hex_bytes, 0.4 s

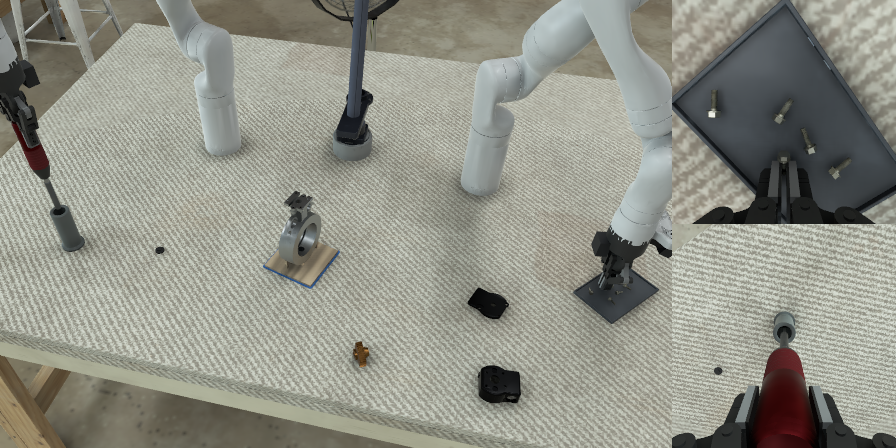R -576 683 937, 0 100 0, -73 0 69, 35. L 551 960 813, 0 100 0, -7 0 -100, 3. Camera 989, 0 70 71, 100 0 0

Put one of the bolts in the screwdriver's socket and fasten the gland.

7706A86F487F7C3743B6779080C6D67FA7E28A7FF2
